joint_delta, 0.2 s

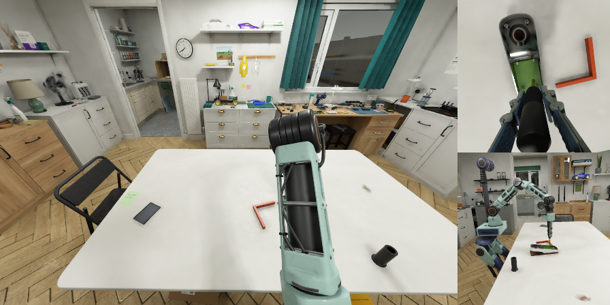R joints -4 45 -39 83 31 62 123, 566 -195 163, 1 1 -100, -29 96 0, 30. Torso joints 328. Base. Head 1 33. Camera 10 136 725, 84 1 -54, 1 -100 0

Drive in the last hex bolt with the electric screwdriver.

R514471493548492484463485 E500500
